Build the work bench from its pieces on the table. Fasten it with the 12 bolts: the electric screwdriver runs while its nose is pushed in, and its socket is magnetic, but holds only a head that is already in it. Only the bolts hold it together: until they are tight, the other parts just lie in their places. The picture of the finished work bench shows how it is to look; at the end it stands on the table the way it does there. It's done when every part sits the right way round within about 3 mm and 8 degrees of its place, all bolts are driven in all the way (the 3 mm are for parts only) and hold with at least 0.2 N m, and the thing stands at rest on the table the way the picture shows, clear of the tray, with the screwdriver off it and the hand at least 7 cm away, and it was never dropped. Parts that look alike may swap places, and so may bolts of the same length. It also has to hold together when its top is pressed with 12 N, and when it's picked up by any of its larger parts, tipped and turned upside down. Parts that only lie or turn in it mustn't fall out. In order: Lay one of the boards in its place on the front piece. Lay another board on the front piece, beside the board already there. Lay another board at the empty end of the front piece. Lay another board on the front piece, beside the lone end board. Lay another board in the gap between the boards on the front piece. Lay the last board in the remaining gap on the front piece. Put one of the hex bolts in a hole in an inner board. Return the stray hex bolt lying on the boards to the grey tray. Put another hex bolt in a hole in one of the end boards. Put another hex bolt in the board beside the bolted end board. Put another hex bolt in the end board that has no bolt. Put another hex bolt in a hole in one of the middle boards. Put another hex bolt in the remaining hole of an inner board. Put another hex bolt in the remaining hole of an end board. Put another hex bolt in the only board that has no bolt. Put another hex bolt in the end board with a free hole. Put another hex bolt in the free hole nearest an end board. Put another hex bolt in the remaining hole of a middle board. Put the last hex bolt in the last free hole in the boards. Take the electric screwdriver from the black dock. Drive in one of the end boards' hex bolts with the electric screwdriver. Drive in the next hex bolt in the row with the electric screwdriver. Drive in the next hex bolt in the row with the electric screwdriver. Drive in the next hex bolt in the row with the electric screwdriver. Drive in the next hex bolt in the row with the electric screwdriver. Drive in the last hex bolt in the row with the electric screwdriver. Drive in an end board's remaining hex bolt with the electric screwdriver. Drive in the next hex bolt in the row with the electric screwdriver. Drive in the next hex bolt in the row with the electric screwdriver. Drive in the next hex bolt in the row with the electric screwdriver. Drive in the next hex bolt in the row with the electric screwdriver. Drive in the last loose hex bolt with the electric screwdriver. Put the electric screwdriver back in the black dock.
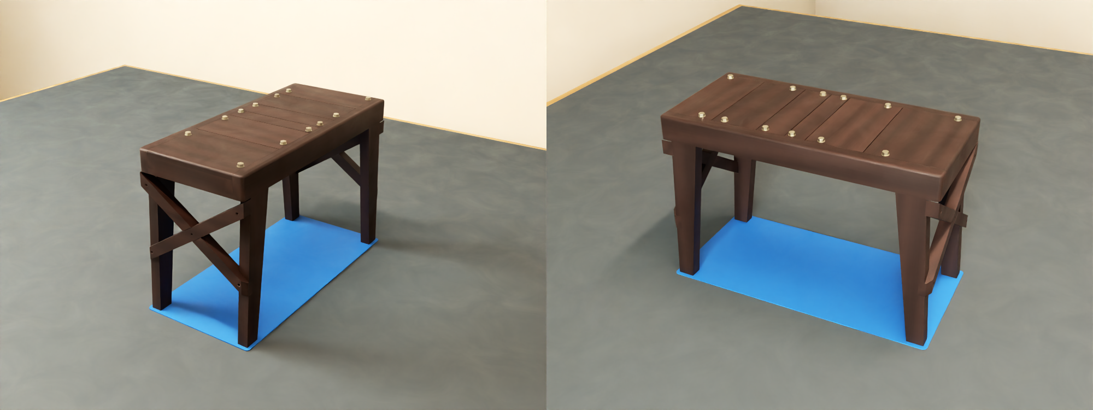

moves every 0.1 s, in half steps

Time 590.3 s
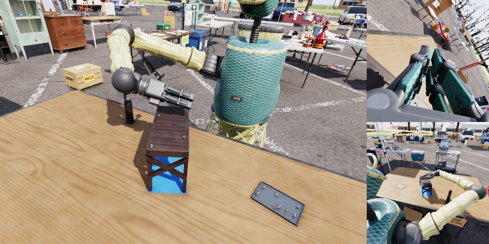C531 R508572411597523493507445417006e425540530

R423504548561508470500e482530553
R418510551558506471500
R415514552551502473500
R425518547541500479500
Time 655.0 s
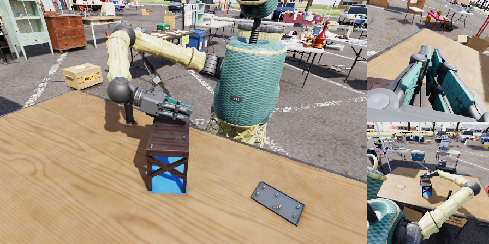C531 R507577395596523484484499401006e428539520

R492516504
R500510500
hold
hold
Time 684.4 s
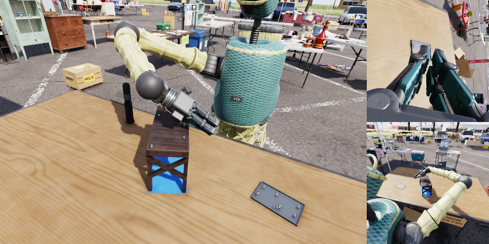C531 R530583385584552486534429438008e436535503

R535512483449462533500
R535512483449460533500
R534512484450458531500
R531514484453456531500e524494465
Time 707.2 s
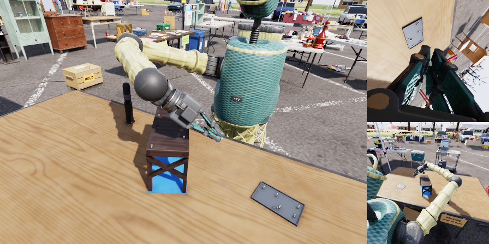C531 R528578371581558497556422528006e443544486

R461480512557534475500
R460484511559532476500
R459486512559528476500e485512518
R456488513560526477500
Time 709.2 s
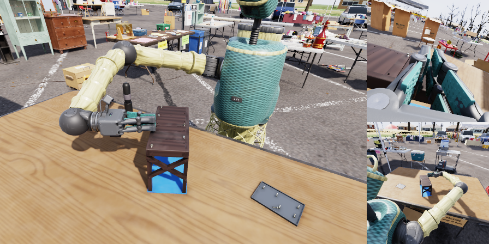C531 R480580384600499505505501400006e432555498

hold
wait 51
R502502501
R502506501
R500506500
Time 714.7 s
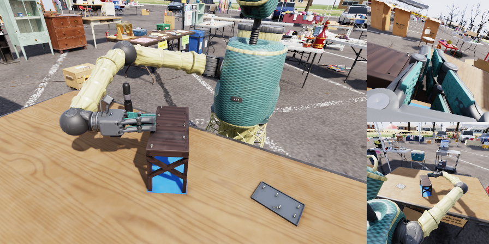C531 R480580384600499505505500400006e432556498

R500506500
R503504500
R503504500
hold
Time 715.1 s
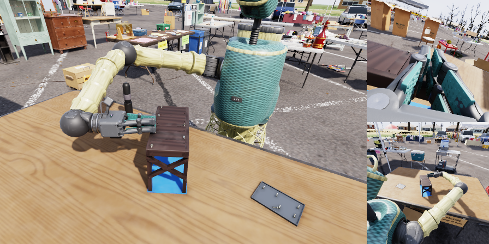C531 R480582384600499505505500400006e432556498

R500502500
hold
R502502501
R502502501
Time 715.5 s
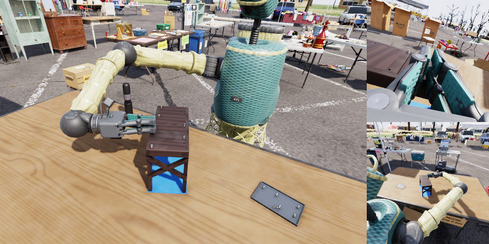C531 R480582384600499505505500400006e432556498

R502504501
R501504498
R501504498
R503504500
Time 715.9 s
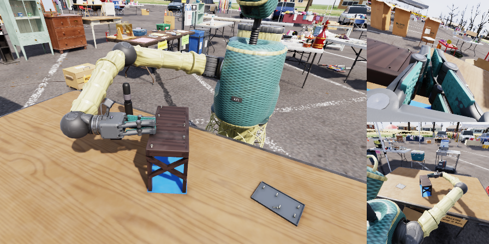C531 R480583384600499505505500400006e432557497

R502504501500500500514
R502502501500502500506
hold
hold
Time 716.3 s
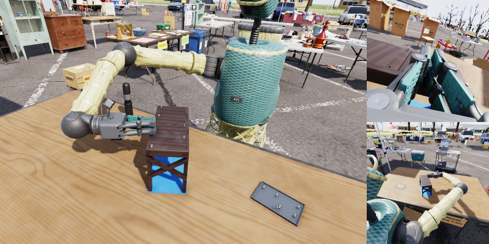C531 R480583384600498504504500400006e432557498

hold
hold
hold
hold
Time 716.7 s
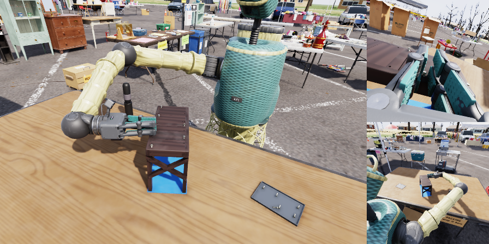C531 R480584384600499504504500400012e432557498

hold
hold
hold
hold
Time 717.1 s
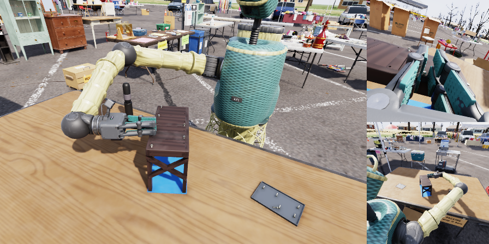C531 R480584384600499504504500400012e432557498

hold
hold
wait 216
R501496498
R501488498
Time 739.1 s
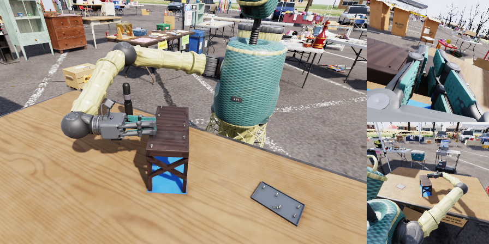C531 R480583384600499504504500400012e432557498

R510478498497498500500
R529470496492498504500
R553466490481500507497
R575468485463498510500e509478492
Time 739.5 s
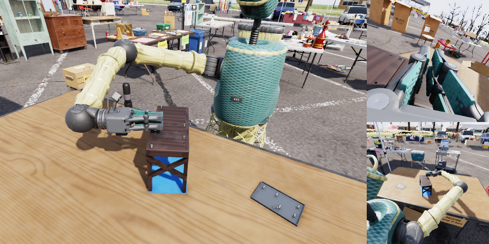C531 R488577382600503505505490401009e433553497

R589474481448496516500
R590480479438492518500
R588486482434490520500e517482480
R581492484432486522500
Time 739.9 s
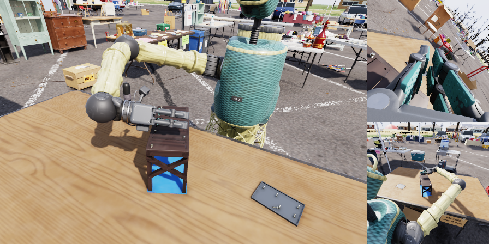C531 R507573378598519507516447416008e437549493

R572498485432484522500
R570502485434480520500
R566504487435476519500e517494473
R563506487436474520500
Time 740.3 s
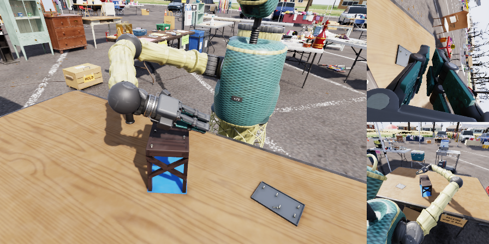C531 R522574375592537509537418456008e441546488

R560512487438470518500
R557516488441468518500
R556520486441466518500
R553518487442462517500e525502466
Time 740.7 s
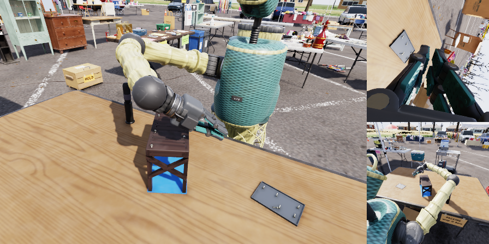C531 R532577372585551511552414500008e446544481

R551520488445458516500
R551524488446456518500
R551526488448454516500
R550528490450452516500
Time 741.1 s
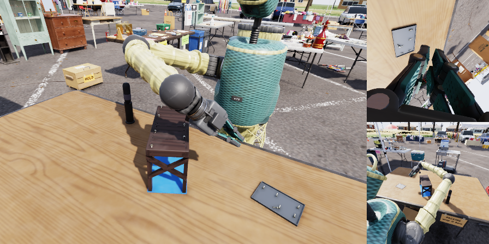C531 R545583370573568514551434556008e453544473

R549532488453450516500e535506461
R549532488456446515500
R549534488456444515500
R549536488459444515500e540508458
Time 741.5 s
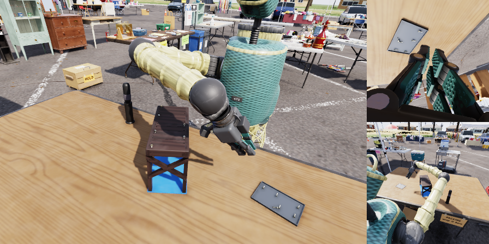C531 R555590367558580516526464590008e461545464

R547538490463442513500
R549542488467440514500
R551544488468438513500
R554546488471434513500e557514454
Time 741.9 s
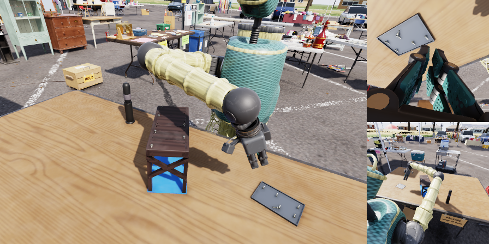C531 R566600365542589518483488598008e472547455

R553550487474434512500
R557556485477434512500e568520453
R562560484480436512500
R567568485485440511500e577530452
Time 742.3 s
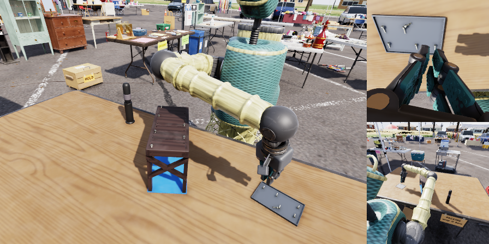C531 R578612361525595520439499579008e486552444

R562568484489448509500
R546564489492466506500
R526552493495482503500
R510536498e509522492
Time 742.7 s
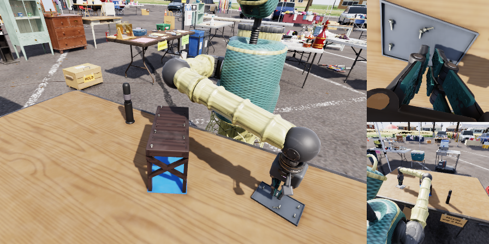C531 R587625359516596521423499563008e498557437

R504522498
R502510501
hold
hold
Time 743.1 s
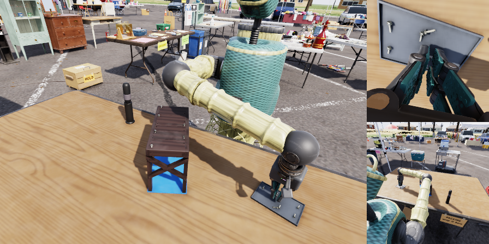C531 R587627359516597521423499564008e498560437

hold
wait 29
R501500498
R504502495
R507504488
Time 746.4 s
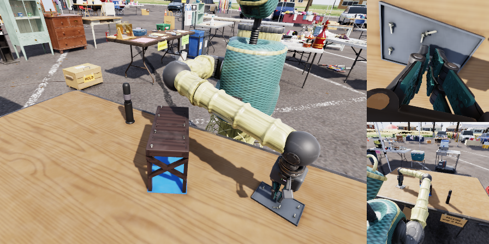C531 R588627358516597521423499564008e499560437

R513506482
R514508480
R509512486
R504514495
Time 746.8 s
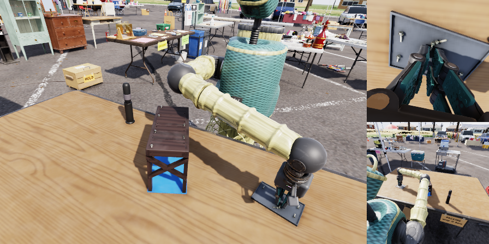C531 R590630355516596521423499564008e503561435

R500510500
R500508500
hold
hold
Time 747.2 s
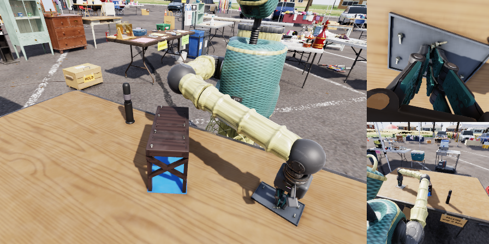C531 R590630355516597520423499564008e503562435

R500504500500500500495
hold
R500504500500500500494
hold
hold
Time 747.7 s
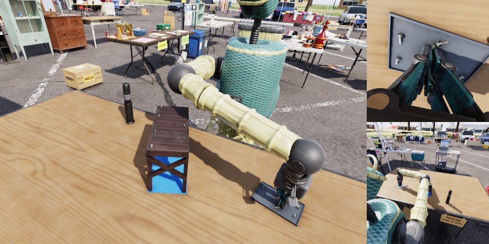C531 R590630355516597520423500564002e503562435

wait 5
R500502500
R500496500
R504488501
R518484507e505498497
R533486514
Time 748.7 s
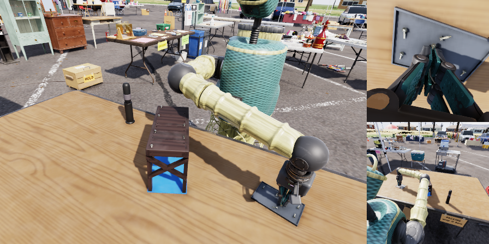C531 R592628356516597520423500564002e504561435

R543494517
R544500519
R534506515
R518512507
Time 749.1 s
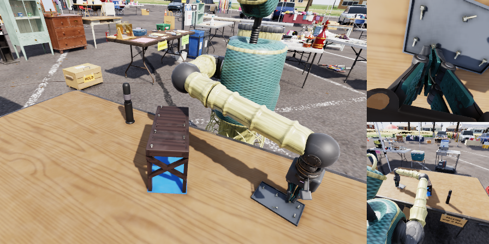C531 R600629359516597520423499563002e507560433

R506512502
R502510501
R500504500
R500500500500500500514
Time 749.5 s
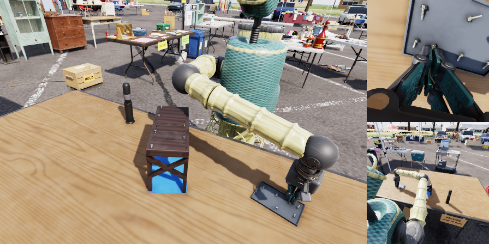C531 R601630359516597520423499564002e508561433

R500500500500500500503
hold
hold
hold
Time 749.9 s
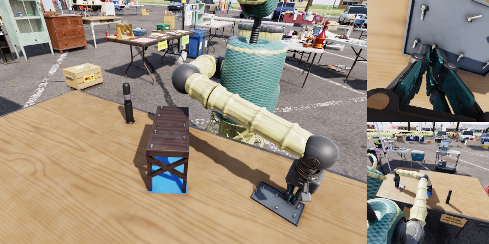C531 R601630359516597520423499564008e508561433

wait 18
R500498500
R500490500
R497486497499500502500
R490484494493500505500e496486505
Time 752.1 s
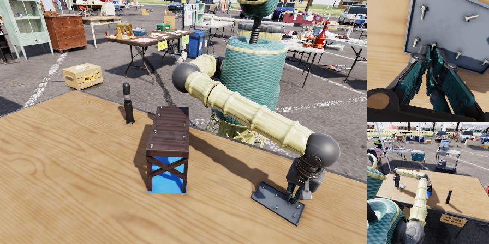C531 R600628359515597519423499564008e508559433

R479490491485500511500
R467498486480500517500
R466500485479500519500
R470502486479500516500e492470509
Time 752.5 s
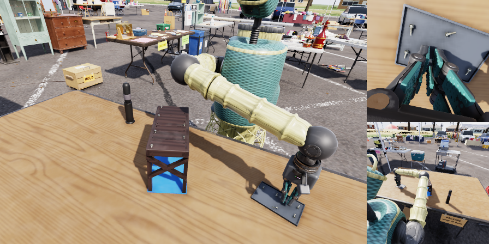C531 R594628356504600505423499564008e506553435

R476502488483500514506
R485502493489500509500
R493500496493500505500
hold
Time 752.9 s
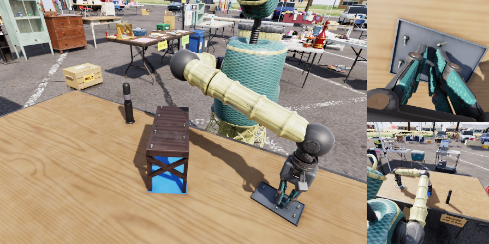C531 R591628354498600498423500564014e505549437

hold
hold
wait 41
R501500498500500500503
R505502494500498500500
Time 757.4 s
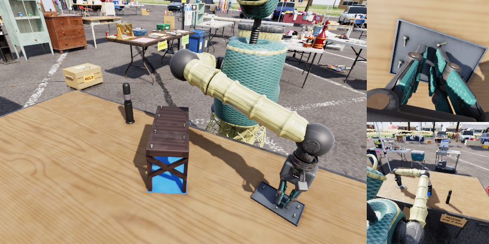C531 R591628354498600498423500564014e505549437

R509504489500496500500
R514506483500494500495
R514510480
R509512489500498500500
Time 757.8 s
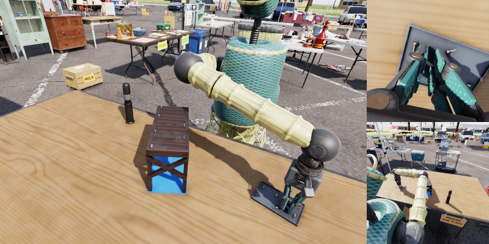C531 R593630351498600498421500561011e509551435

R503514497e503514497
R500510500
R500508500
hold
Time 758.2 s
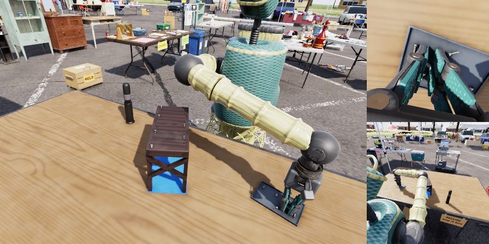C531 R594632351498600498421500561011e510552435

R500504500499500502494
R500504500499500502494
R502504501500500500500
hold
hold
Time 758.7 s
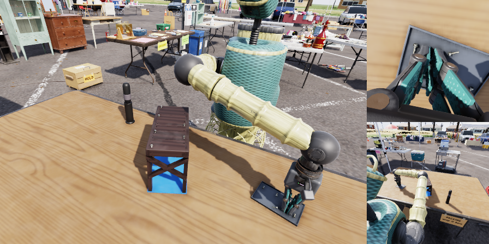C531 R594632351498600498421500561006e510552435

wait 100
R500498500
R500488500
R485472503500502503500
R465458507501506508500e483470512
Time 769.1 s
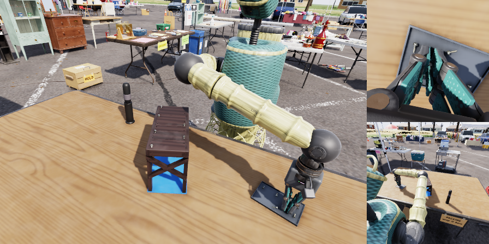C531 R592629351497600498421499561006e509550435

R440448515500512518500
R421446520501520527500
R410446524498526537500e499428526
R401444525494532547500
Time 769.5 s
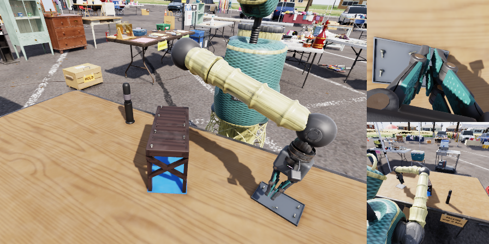C531 R577618355478598499432486572006e506537440

R401444525491538555500e532424524
R404442524488540561500
R407444524484538562500e553434518
R407440524479536563500
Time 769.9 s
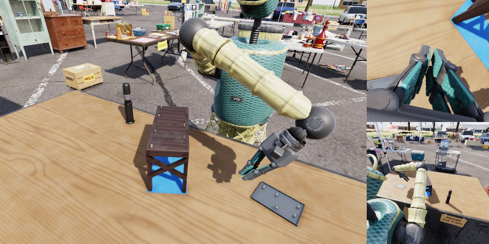C531 R558607359445584501459472587006e514522445

R407440524475532565500e576426524
R407438524472528565500e586428528
R410434524470524561500
R407434524470520558500e550458521
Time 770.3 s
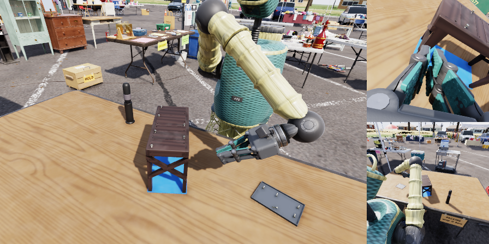C531 R535593365412547504495483598006e528507451

R404436524472516552500
R408440523476510545500e516470521
R418448520482506534500
R431462518486504523500e490480518
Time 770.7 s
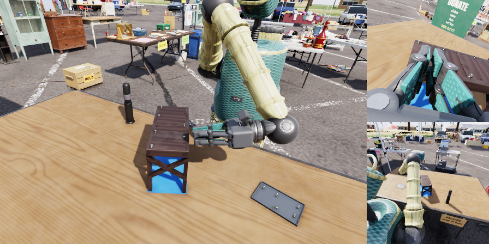C531 R516580370402517506506501600006e532500456

R454484511493502512500
R478504505
R494512501
hold
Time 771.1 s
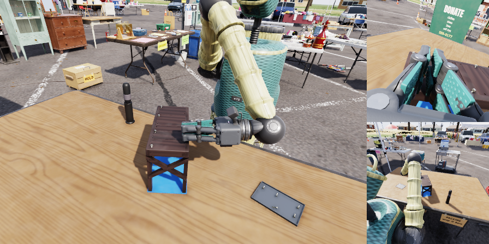C531 R509579371401513506507505600006e530499457

hold
hold
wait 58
R502502501503500500500
R502504501504498501500
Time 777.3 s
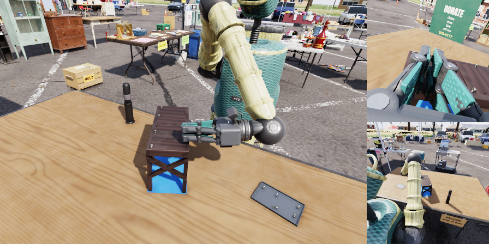C531 R510579371401513506507504600006e530499457

R500504500506498499500
R501504498506500499500
R501504498
R500504500
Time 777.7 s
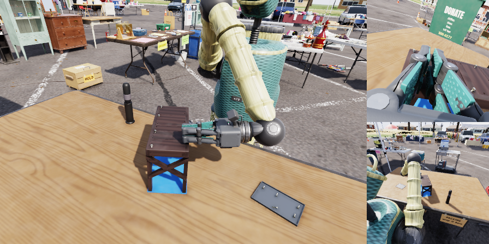C531 R510580371401512506506500600006e531500456

R499502502
R499502502
R502504501
hold
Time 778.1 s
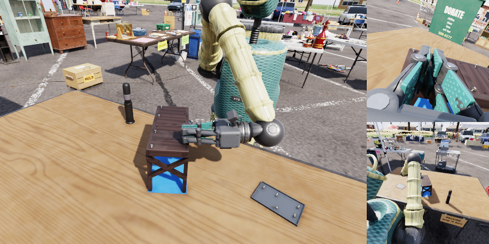C531 R510581371401512506506501600006e531500456

R500504500
hold
R500504500
R501504498
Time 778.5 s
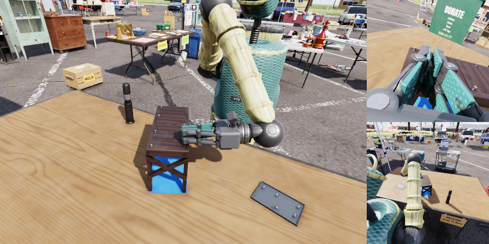C531 R510582371401512506506501600006e531500456

R501506498
R500504500500500500504
hold
hold
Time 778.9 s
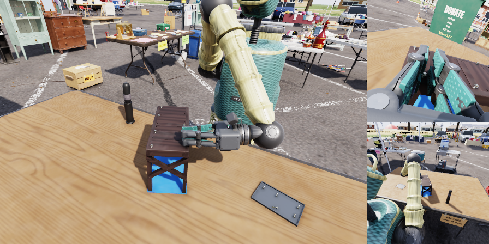C531 R510583371401512506506500600010e531501455

hold
R500500500
hold
hold
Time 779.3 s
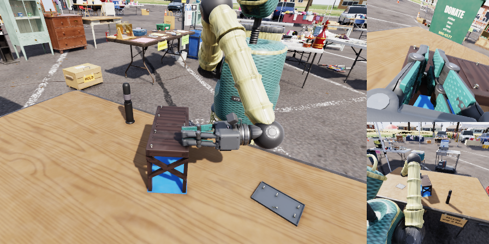C531 R510583371401512506506500600010e531501455

hold
hold
hold
hold
